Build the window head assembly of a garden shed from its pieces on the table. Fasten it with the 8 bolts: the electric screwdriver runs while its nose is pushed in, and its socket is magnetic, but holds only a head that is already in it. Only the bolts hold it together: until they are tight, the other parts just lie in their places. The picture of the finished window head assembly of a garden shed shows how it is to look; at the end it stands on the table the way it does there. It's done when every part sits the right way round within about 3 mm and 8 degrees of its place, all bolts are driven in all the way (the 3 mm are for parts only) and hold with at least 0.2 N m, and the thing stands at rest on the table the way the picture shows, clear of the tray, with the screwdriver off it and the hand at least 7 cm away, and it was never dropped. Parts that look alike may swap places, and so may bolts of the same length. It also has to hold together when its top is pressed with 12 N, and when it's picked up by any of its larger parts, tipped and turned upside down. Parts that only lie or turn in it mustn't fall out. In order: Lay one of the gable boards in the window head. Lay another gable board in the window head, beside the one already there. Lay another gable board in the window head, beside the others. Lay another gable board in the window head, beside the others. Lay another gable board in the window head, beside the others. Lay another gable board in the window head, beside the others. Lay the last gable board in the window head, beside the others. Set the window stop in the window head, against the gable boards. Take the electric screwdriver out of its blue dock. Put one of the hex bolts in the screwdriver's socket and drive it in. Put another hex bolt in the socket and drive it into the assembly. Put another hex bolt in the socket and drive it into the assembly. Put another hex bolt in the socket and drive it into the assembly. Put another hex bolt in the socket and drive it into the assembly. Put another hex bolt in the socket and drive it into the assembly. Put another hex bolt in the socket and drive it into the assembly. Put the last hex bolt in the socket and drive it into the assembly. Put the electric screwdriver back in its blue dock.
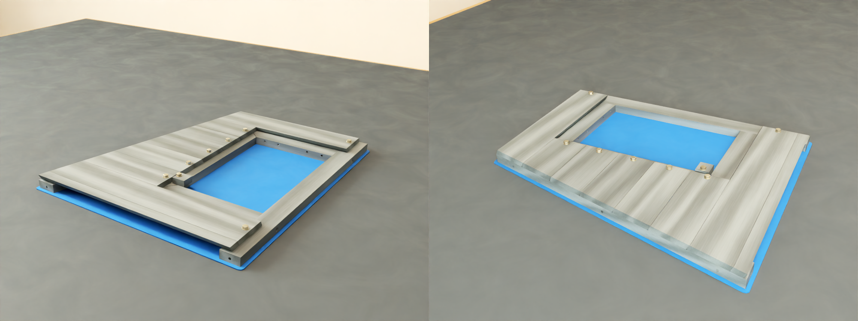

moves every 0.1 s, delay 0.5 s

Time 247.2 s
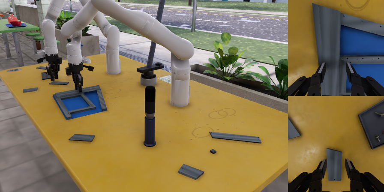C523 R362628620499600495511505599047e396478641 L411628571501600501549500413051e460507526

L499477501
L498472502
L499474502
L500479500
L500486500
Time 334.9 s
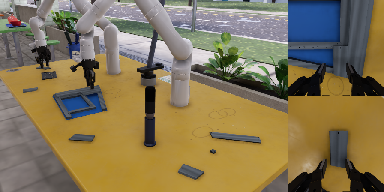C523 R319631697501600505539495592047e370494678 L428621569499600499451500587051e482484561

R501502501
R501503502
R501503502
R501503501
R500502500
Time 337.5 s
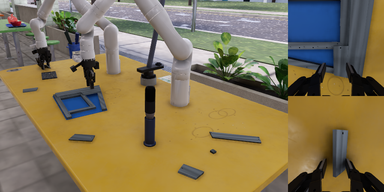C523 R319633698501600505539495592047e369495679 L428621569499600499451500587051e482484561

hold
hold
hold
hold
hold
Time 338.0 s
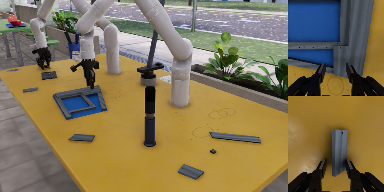C523 R319633698501600505539495592047e369495679 L428621569499600499451500587051e482484561

hold
hold
hold
hold
hold
R500501500500500500490
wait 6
R501502501499500500500
R501502502497499501500
R501502502497499501500
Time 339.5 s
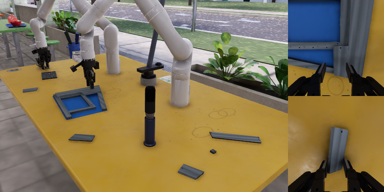C523 R319632698501600504539496592038e369494679 L428621569499600499451500587051e482484561

hold
R501501501
hold
R501501501500500500490
R501501501500500500490
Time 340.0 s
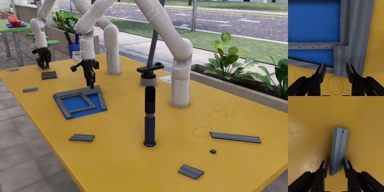C523 R319633698500600501538499592038e370494682 L428621569499600499451500587051e482484561

R501501501500500500490
R501501501500500500490
R500502501500500500473
hold
hold
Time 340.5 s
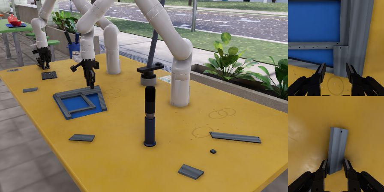C523 R320633698500600500538500592038e370494683 L428621569499600499451500587051e482484561

hold
hold
hold
hold
hold
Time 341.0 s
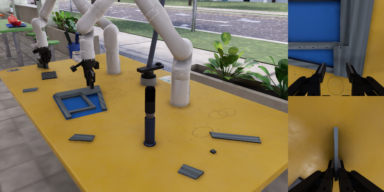C523 R320632699500600500539500592005e370494683 L428621569499600499451500587051e482484561

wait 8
L500500500500500500503
R499498499 L500495500
R499490499 L499487500
R501479495500503500500 L492476500503501502500
R505469488498507499500 L484469499506502503500
R512472475495513498500 L473466497510503505500
R518480463493520497500 L465465498513505507500
R522488455492524495500 L459465497515506508500
R523490453491525494500 L458465498515506509500
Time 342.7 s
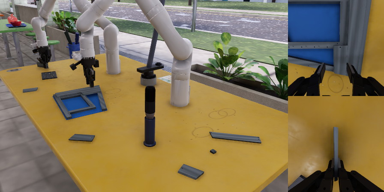C523 R320630698500600500539500592005e371493683 L428617569499600500452500587054e483483561

R523490453491525493500e511491493 L459468496515505509500
R523490452491525492500 L464471497514505508500
R522490452492525491500 L469476496511504507500
R523490452492524490500 L476481499509503506500
R523491453492524490500 L484488499507502504500
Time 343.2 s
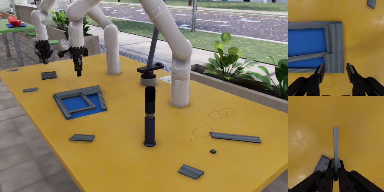C523 R329618678504599487570507571005e380483675 L409597568487596523462473588054e485479542

R522491453492524489500 L489492499505501503500
R523491452492524488500 L493496500
R524490452493523487500 L498499500501500501500
R523490453494522486500
R522490453494522486500
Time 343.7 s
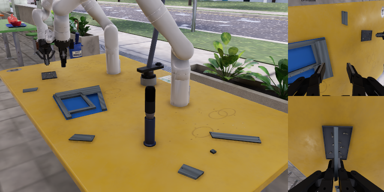C523 R341613652509595470595501531005e386479669 L394585567478588541472454584054e482482530

R522490453494522485500
R523490452494522484500
R523490453494521483500
R523490453494520483500
R522490454494520482500
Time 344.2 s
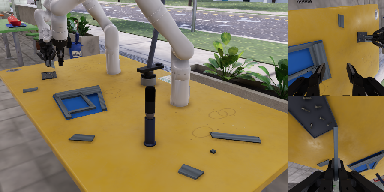C523 R353608627514587453597478489005e391476662 L392584567477587544473451583054e482482529

R522490453495519481500
R523491453495518480500
R523491453495518480500
R521491457496516481500
R520492461496514482500
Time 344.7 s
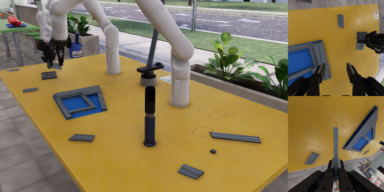C523 R365602601519576438574448458005e393476656 L393584567477587544473451583054e482482529

R516493468497512485500
R514495474498509488500
R509496482498506491500
R506498488498504494500
R502499494499502497500
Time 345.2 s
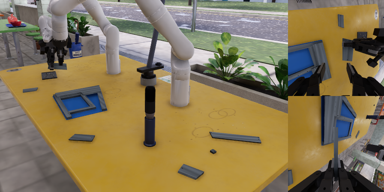C523 R376597577523563426535424446005e393477649 L393584567477587544473451583054e482482529

hold
R500500500
R500500500
hold
hold
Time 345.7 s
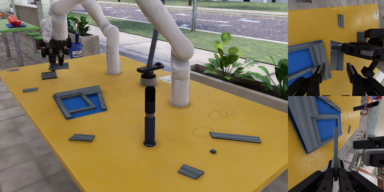C523 R381596568524557422517418445005e393479646 L393584567477587544473451583054e482482529

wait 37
L499502501
L498505503
L498510506
L497515509
L497516509
L498512507
L499505503
L499502502
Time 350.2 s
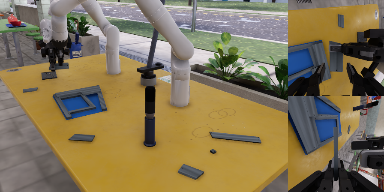C523 R381596568524557422517418445005e393479646 L392586568477587544473451583054e481483529

L499502501
L499502502
L499502501501499500500
L500502501
L500502500500500500500
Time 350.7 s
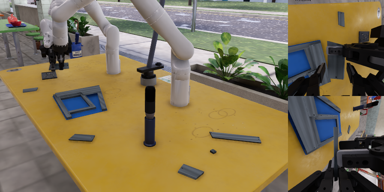C523 R381596568524557422517418445005e393479646 L391591571477587544473451583054e478486530

hold
hold
L500500500500500500496
hold
hold
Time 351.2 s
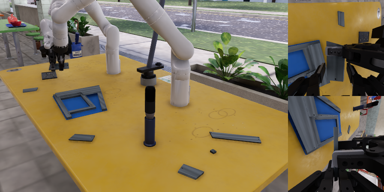C523 R381596568524557422517418445005e393479646 L391592572477587544472451583054e478486530

hold
L500500500500500500496
hold
L500500500500500500491
hold
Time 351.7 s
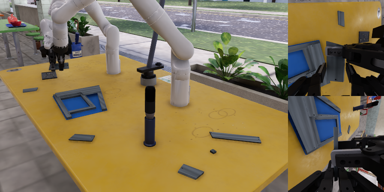C523 R381596568524557422517418445005e393479646 L391592572477587544473451583050e478486530

hold
hold
hold
hold
R500500500500501500500
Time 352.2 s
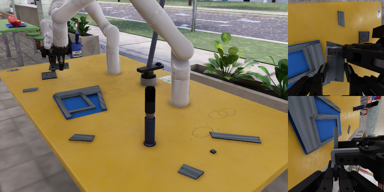C523 R381596568524557422517418445005e393479646 L391592572477587544473451583043e478486530

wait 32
R500500500500500500514
R500500500500500500504
hold
hold
hold
hold
hold
hold
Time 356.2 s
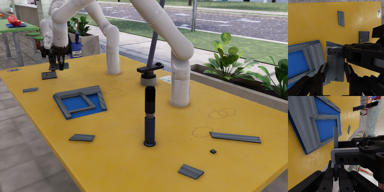C523 R381596568524558422517418445010e393479646 L391592572477587544473451583043e478486530

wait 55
R500500500500500500510
hold
hold
hold
hold
hold
R500499501
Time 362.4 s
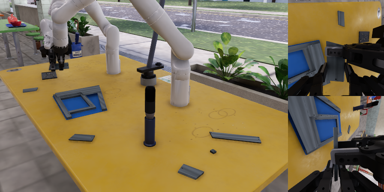C523 R381596568524558422517418445020e393479646 L391593572477587544473451583043e478486530

R499497504
R497493508
R495490513
R493487517
R490482523
R485480523500500500512 L501501500499501501500
R478480517 L503502499498505502500
R476484509500499499523 L505503499496510504500
